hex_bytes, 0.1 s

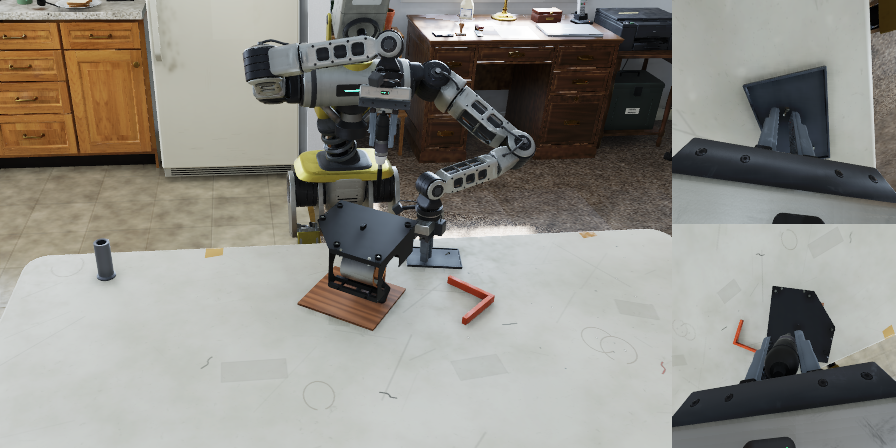R 120 618 1463, -4 95 -32, -99 0 13, 30. L 275 1021 1636, 3 100 -2, 48 0 88, 16. Base. Camera 1037, 1 49 87, 100 -3 0

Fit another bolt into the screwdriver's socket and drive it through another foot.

800800800800800800FFF800800800800800800DBA800800800
